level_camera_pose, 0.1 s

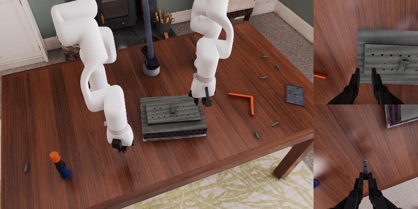R -144 985 574, 0 100 -1, 99 0 -16, 11. L 211 934 802, 0 100 0, -99 0 -14, 26. Camera 1861, 0 77 64, 100 -1 0
R464746394500600499599500484011 L553733451500600500401500486026

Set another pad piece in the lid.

R474741401500600499599500489000 L566736447500600500401500485026
